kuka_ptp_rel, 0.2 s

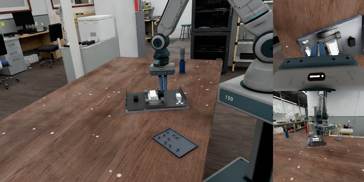R joints 59 31 4 122 2 30 -101, 298 -332 100, 1 8 -100, 69 -73 -5, 6. Torso joints 523. Base. Camera 864 394 497, -45 -80 -40, -85 52 -7

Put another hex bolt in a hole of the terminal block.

PTP_REL {A1 13.08, A2 1.39, A3 6.18, A4 0.35, A5 1.91, A6 -0.17, A7 -15.56}
GRIP(5.6)
